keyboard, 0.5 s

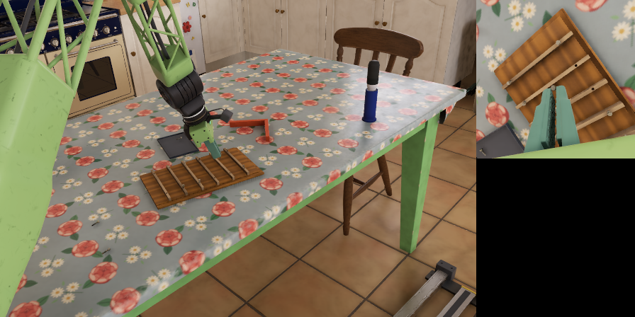R -100 579 1023, 29 94 16, 8 14 -99, 5. Base. Camera 633, -4 50 87, 100 7 0

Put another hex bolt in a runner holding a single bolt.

> d20 f9 s27 i2 e3 l9 x5
